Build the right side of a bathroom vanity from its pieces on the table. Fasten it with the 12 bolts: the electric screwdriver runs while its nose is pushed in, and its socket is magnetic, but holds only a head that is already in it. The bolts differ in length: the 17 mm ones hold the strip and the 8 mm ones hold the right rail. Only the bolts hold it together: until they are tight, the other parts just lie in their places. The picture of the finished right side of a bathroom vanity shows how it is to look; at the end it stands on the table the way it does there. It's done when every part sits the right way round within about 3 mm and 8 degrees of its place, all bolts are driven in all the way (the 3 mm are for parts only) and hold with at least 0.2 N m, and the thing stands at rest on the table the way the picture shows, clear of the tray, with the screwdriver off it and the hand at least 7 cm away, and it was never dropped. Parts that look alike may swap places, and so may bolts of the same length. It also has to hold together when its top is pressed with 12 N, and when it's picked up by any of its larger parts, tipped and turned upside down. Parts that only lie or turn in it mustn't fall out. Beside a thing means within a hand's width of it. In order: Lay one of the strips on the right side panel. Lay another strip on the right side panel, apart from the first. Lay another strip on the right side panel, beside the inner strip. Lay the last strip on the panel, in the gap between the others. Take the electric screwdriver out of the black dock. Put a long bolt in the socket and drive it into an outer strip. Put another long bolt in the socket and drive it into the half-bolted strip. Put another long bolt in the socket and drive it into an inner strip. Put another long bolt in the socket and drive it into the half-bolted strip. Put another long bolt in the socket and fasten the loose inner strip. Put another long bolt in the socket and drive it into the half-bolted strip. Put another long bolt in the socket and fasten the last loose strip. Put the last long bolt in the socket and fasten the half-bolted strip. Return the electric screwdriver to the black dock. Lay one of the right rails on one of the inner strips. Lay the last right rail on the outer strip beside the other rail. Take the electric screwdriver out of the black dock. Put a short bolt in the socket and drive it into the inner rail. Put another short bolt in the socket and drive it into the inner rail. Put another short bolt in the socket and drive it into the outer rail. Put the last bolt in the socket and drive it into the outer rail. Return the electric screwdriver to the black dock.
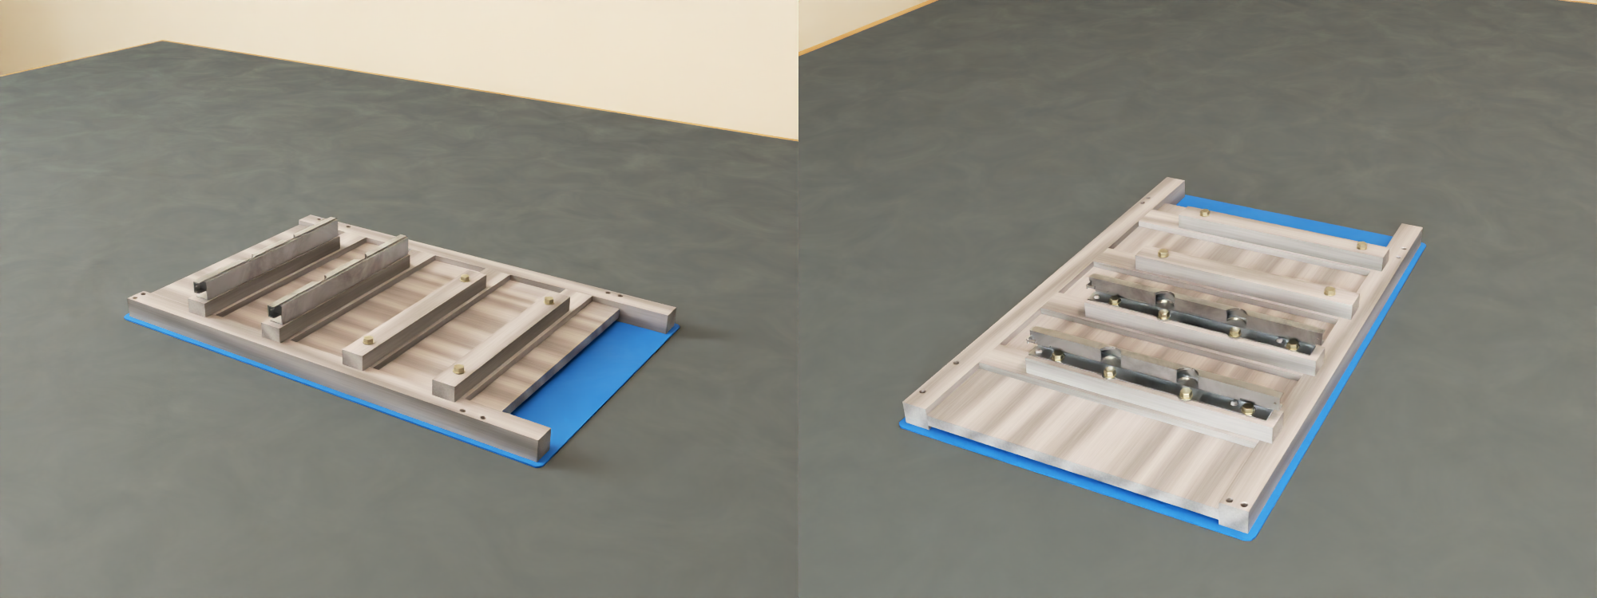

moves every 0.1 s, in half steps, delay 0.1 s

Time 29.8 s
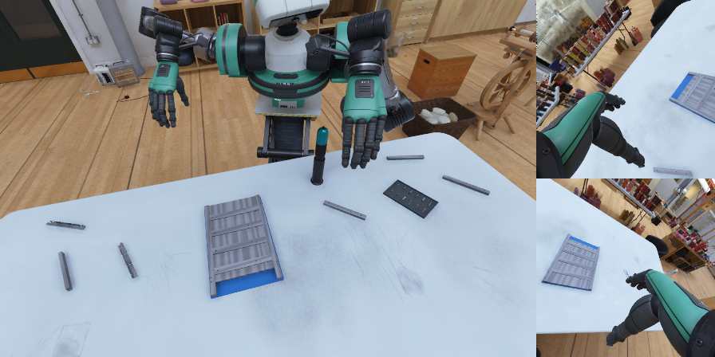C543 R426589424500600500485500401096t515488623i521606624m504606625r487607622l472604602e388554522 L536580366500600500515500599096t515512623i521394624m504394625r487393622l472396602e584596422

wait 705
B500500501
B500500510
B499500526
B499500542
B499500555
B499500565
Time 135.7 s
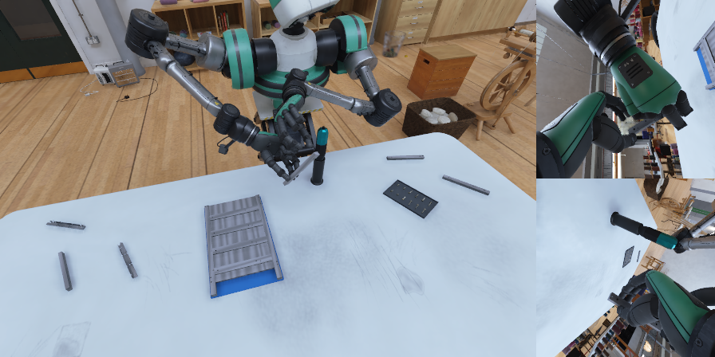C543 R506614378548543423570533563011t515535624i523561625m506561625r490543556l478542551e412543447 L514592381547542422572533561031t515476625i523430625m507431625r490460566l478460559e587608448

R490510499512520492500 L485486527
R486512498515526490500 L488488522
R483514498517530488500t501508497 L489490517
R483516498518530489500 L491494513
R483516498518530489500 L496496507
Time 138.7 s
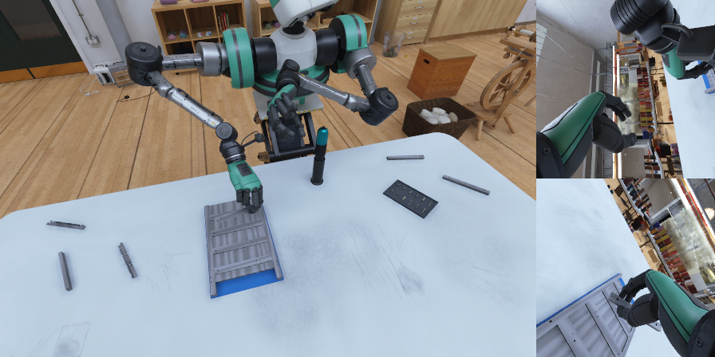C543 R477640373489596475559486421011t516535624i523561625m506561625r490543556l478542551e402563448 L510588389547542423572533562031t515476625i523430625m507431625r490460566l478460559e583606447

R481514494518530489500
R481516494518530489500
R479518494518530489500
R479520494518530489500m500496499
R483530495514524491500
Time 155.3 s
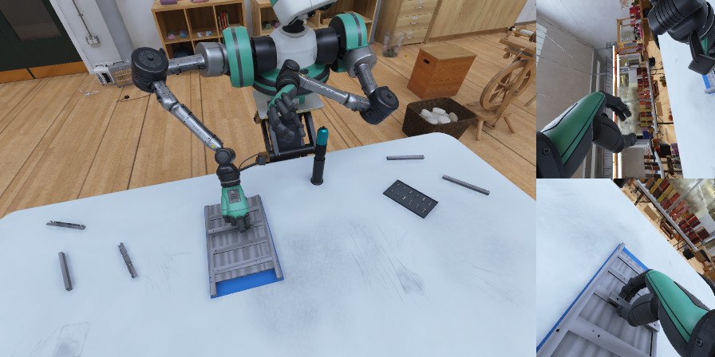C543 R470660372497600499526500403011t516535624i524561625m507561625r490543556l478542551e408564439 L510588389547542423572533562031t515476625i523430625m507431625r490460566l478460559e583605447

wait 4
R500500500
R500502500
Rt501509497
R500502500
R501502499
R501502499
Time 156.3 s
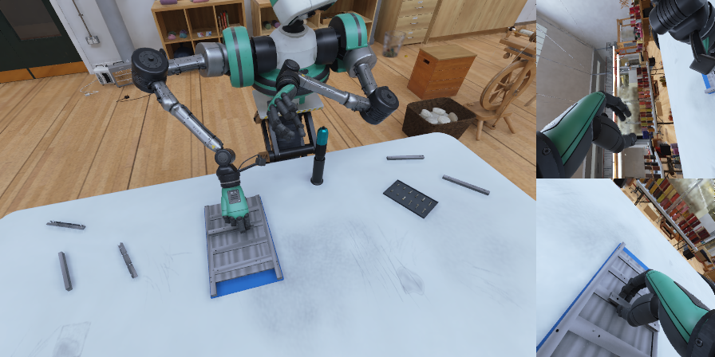C543 R470660372497600499526500403010t516536624i524561625m507561625r490543556l478542551e408564439 L510588389547542423572533562031t515476625i523430625m507431625r490460566l478460559e583605447

R503502497
R501502499
R501500501t501509497m499497499
R499500504i500497499
R497500506
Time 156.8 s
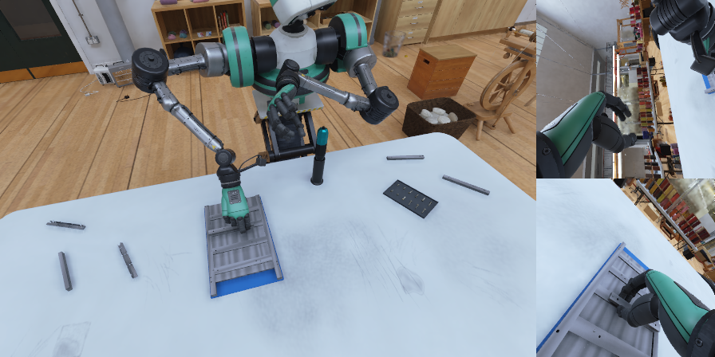C543 R470660372497600499526500403011t516535624i523561625m506561625r490543556l478542551e409564439 L510588389547542423572533562031t515476625i523430625m507431625r490460566l478460559e583605447

hold
R499502501i499496499
R499502499i499495499m500495498
R500502497
hold
Ri499496499m500496499
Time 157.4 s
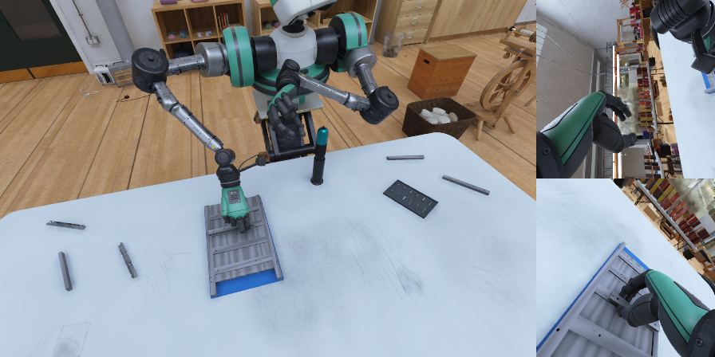C543 R470660372497600499526499403010t516536624i524561626m506561625r490543556l478542551e408564439 L510588389547542423572533562031t515476625i523430625m507431625r490460566l478460559e584605447

R500500500
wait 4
Re506492497
hold
Rt500508498
hold
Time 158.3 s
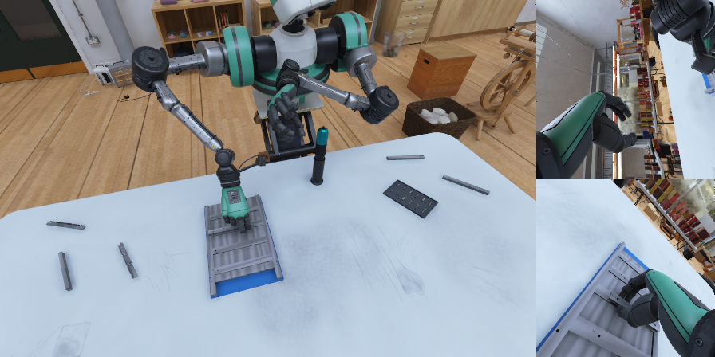C543 R470660372497600499526499403011t516536624i523561626m507561625r490543556l478542551e409563439 L510588389547542423572533561031t515476625i523430625m507431625r490460566l478460559e584605448

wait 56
Ri500496499
hold
hold
hold
hold
hold
hold
hold
hold
hold
hold
hold
hold
hold
hold
hold
hold
hold
hold
hold
hold
hold
hold
hold
hold
hold
hold
hold
hold
hold
hold
hold
hold
Rt501508498
hold
hold
hold
hold
hold
hold
hold
Rt502517494i498491497m499492496r500500501l500499501 L513502501504498504500
R501500501t503525489i498487495m499488494 L534506504510498507500
Rt501512496i499494498m500494498 L561510508517496514500
Rt500499500i500501500m500501500r500500499l500501499 L581516510523494519500
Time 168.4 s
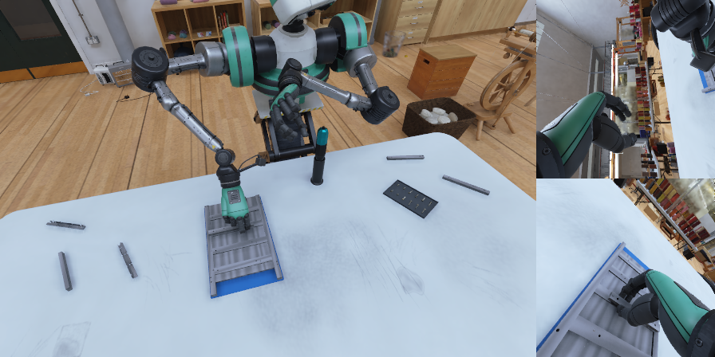C543 R470660372497600499526500403009t516536624i523561625m506561625r490543557l478541552e409563439 L513589389547546424570533563031t515476625i523430625m507431625r490460566l478460559e586606449

Rt500498500i500502500 L591520511528492523500
Rt500497500i500502500m500502500 L595522512529490524500
R500494500t500497500i500503500m500503500 L597522513529490524500
R501486499t500496500i500504500m500504500 L597520513529492522500e557518542
R501478499t500492500i500506500m500506500r500498503l501498502 L598518512529492522500
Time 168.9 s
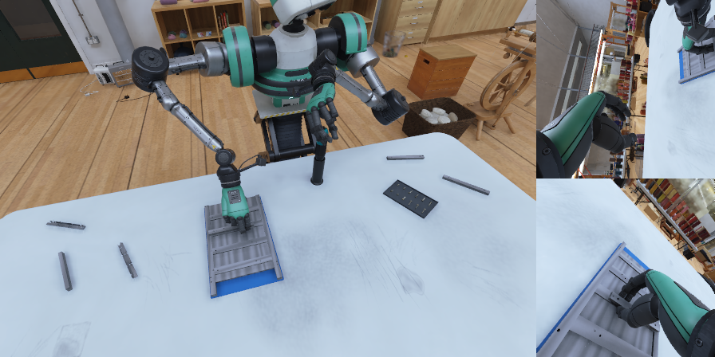C543 R470660372497600499526500403015t516533624i524564625m507563625r490543556l478542551e409563439 L536595393539571441560529575031t515476625i523430625m507431625r490460566l478460559e600613458

R501472501t499496500i500501500m500502500r500498506l501497504 L599518510531492523500
R500466503t499495500i500503500m500503500r500499505l501498504 L599520510529490524500
R499460501t499499500i500499500m499500500r500500503 L599524510529490524500
R499458501t500497500i500502500m500502500r500500502l500501504 L598524509529492522500
R500460500t500499500i500501500m500501500r500500502 L598522509529492522500
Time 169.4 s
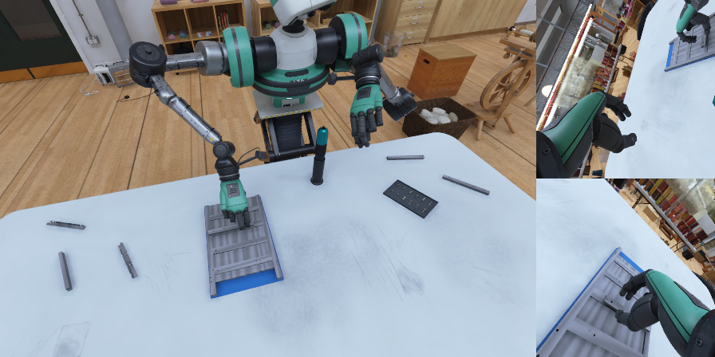C543 R470654372497600499526499403026t515527624i524568626m507568625r490541561l478540555e407561442 L559600396527589462550521584031t515476625i523430625m507431625r490460566l478460559e612617471

R499464499t500498500r500500502 L599520510529492524500
R499470499i500501500m500501500r500500502l500500501 L601522512529492524500t500499500i500501500
R500476500r500500502l500499501 L598526515528490520500
R501482499r500500502 L591532522525490517500
R500488500 L582538532517490514500
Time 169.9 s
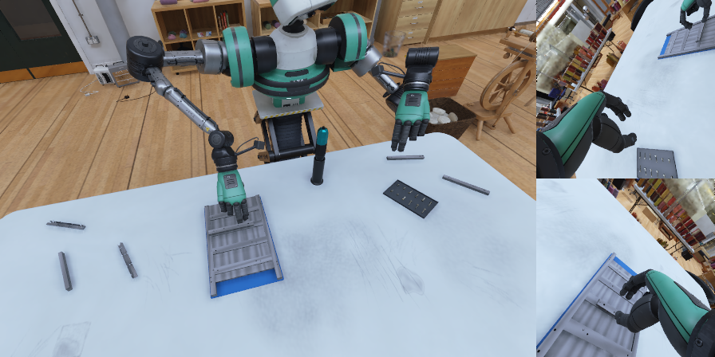C543 R470644372497600499526499403030t515524624i524570626m506570625r490541564l478540558e405558445 L586608400507599491540506592030t515476625i523431625m507431625r490460566l478460559e620618481

R500494500r500499501l501499501 L574544544512488508500t500499500i500501500m499501500
L566550556506486503500
L557556562501486501500t500498500
L553560563500486500500i500501500m500501500e497530598
L555562562501486499500
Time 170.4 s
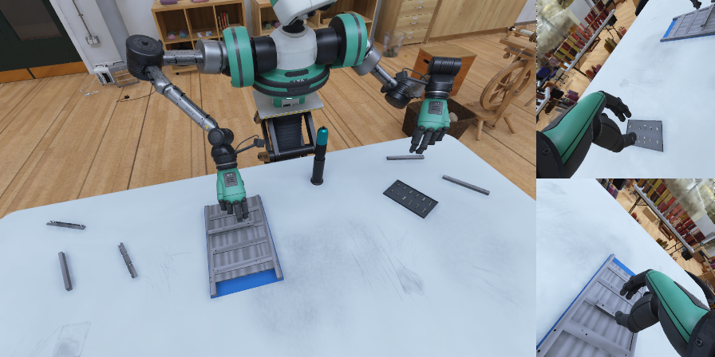C543 R470643372497600499526500403030t515524624i524570626m506570625r490540566l479539560e405557445 L605620413499600500529500596028t515475625i523432625m506432625r490460566l478460559e625622501

L556560563501486499500i500501500m500501500
L559558563501486499500
L558558564501486499500
L559558566501486499500
L556558569500486500500
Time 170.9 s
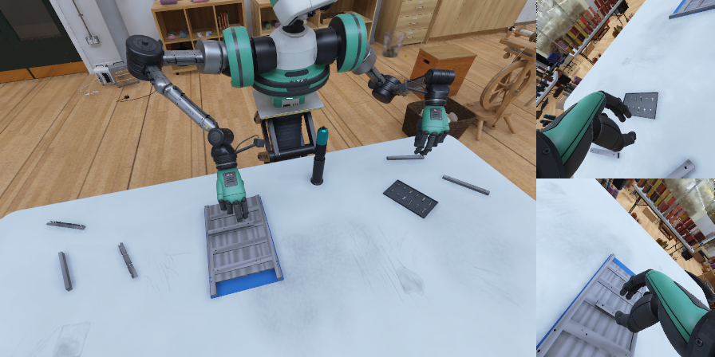C543 R470643372497600499526500403030t515524624i524570626m506570625r490540566l479539560e405558445 L620636429500600500517500599026t515474625i523433625m506433625r490460566l478460559e619629524

L555558567500486500500
L553558566503488500500
L555556562503488500500e455512543
L549548551501488499500
L534538537501490499500
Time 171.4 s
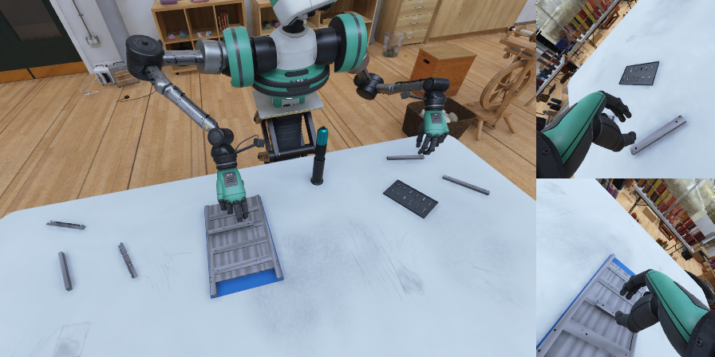C543 R470643372497600499526500403030t515524624i524570626m506570625r490540566l479539560e405558445 L634651446499600500505500600026t515474625i523433625m506433625r490460566l478460559e607633541

L519524523
hold
L501500501
L501498499500500500500
hold
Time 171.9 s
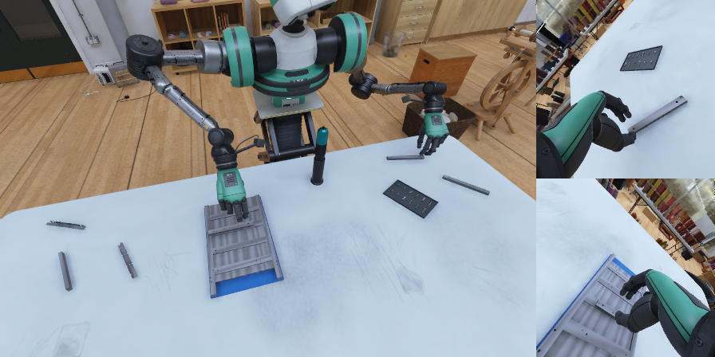C543 R470643372497600499526500403030t515524624i524570626m506570625r490540566l479539560e405557445 L639656452500600500501500600026t515474625i523433625m506433625r490460566l478460559e603634544

L500500500
hold
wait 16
L500504500
L500508500
L500512500
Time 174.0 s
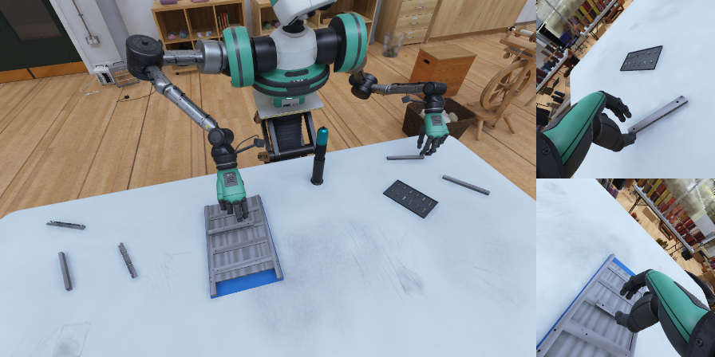C543 R470643372497600499526500403030t515524624i524570626m506570625r490540566l479539560e405557445 L639657452500600500501500600026t515474625i523433625m506433625r490460566l478460559e603634544

L500512500
L500510500
L500510500
L500510500
L499510499
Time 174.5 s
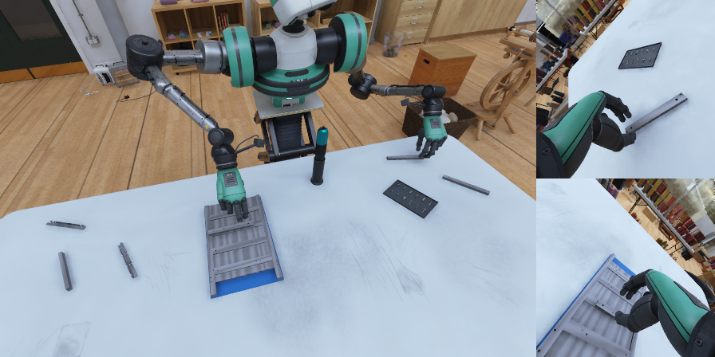C543 R470643372497600499526500403030t515524624i524570626m506570625r490540566l479539560e405557445 L639660452500600500501500600026t515474625i523433625m506433625r490460566l478460559e602634544

L500508500
L500508500
L500510500
L500510500
L499508501
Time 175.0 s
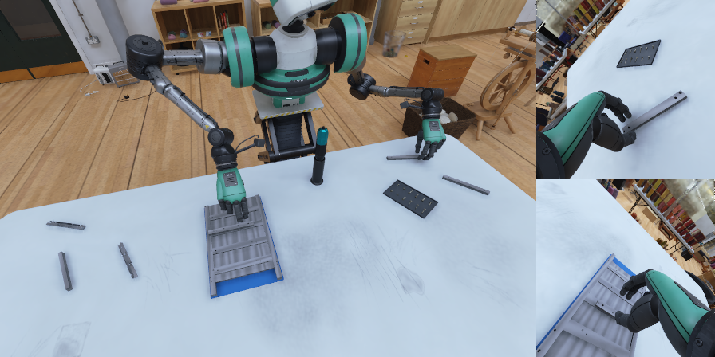C543 R470643372497600499526500403030t515524624i524570626m506570625r490540566l479539560e405557445 L639662451500600500501500600026t515474625i523433625m506433625r490460566l478460559e601635544

L499504501
L499504501
L501504501
L501504501
L500504500
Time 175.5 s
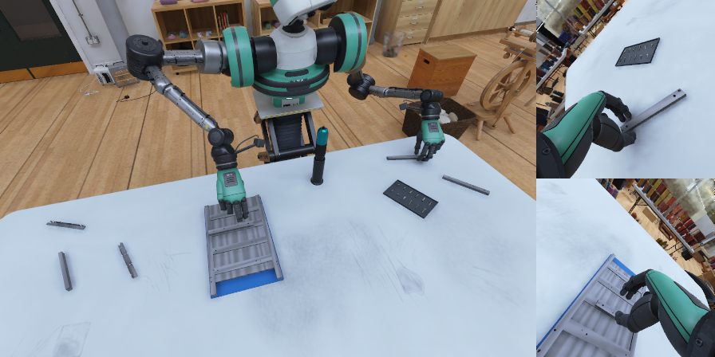C543 R470643372497600499526500403030t515524624i524570626m506570625r490540566l479539560e405557445 L639664452500600500501500600026t515474625i523433625m506433625r490460566l478460559e600635545

hold
L499502501
L500504500t500500499
hold
L500500500
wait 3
